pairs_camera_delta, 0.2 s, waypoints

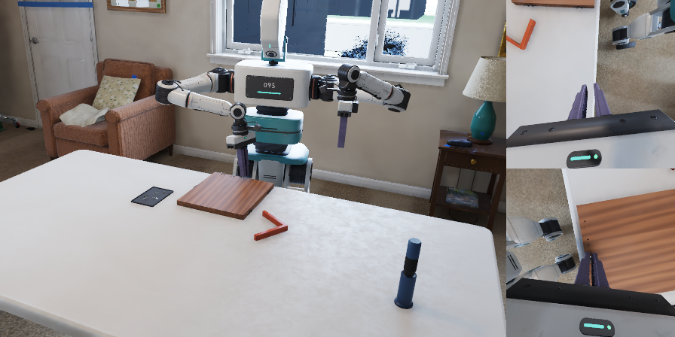R -36 18 1882, 8 96 28, -65 27 -71, 6. L 326 -94 1686, -3 93 37, 21 -36 91, 16. Base. Camera 767, 3 -93 -37

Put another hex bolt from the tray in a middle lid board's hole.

R: position x=-1 y=+6 z=+3 grip=-6 | L: position x=-1 y=+0 z=+0 rotation rx=+0.2 ry=-0.3 rz=-0.4 | base forward=+0 left=+0 turn_left=+0.0
